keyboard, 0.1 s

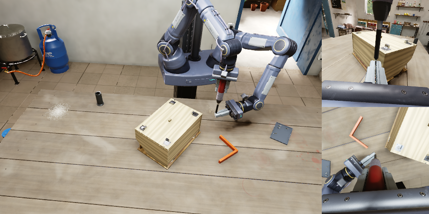R 300 701 905, 0 100 1, -97 0 26, 32. L 310 875 908, -95 16 -26, -27 -1 96, 2. Base. Camera 1033, 1 67 74, 100 -1 0

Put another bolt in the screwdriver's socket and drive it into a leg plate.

R> f1 x10 L> x2
